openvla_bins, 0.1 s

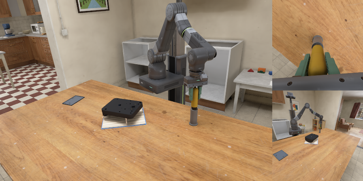R 313 37 1014, 8 91 40, -97 16 -17, 33. Base. Camera 630, -8 -91 -40

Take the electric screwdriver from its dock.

127 118 124 128 128 128 54 128 128 128
